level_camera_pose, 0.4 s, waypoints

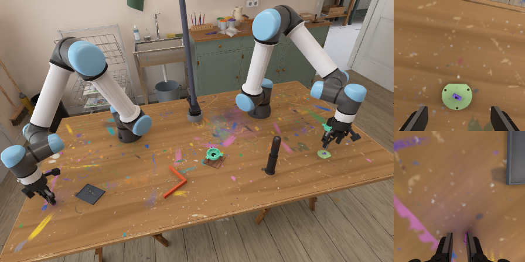R -703 818 572, 1 100 -1, 88 -1 -48, 19. L 607 751 786, -1 100 -1, -92 -1 -38, 76. Camera 853, -4 63 78, 100 6 0
R324705393501600499588499452019 L652688446499600499408499462076

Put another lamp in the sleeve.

R326704393501600500588499452019 L652688447500600500407499463076
